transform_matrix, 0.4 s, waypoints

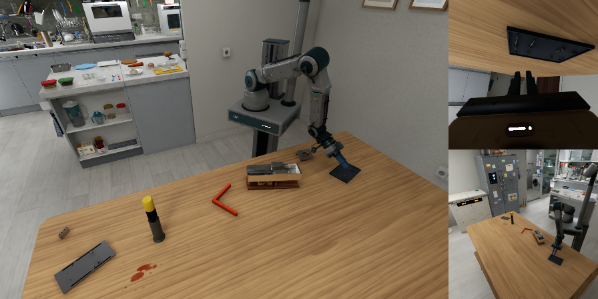R 151 561 68, 18 81 -57, -98 7 -20, 11. Base. Camera 1205 577 811, -66 -47 -59, -57 82 -2
matrix: 0.119 -0.977 0.175 0.151 -0.588 0.073 0.806 0.561 -0.800 -0.199 -0.566 0.068; gripper: 0.011
base: 0.000 0.000 0.000

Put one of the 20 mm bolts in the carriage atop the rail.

matrix: -0.088 -0.984 0.152 0.149 -0.490 0.176 0.854 0.567 -0.867 0.001 -0.498 0.022
